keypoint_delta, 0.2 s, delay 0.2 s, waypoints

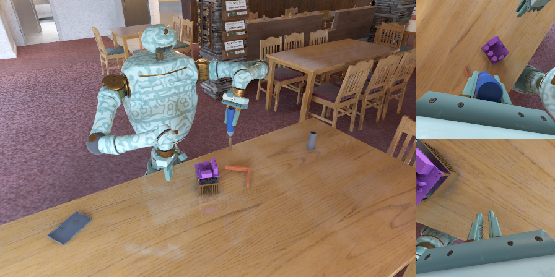R -183 783 976, 1 100 0, -30 0 -95, 13. L 90 607 1142, -22 94 -27, -77 0 64, 32. Base. Camera 930, -1 52 85, 100 2 0

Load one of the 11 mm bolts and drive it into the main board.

R415522470506501495492500502 L500499500524500479475500520 B500500500
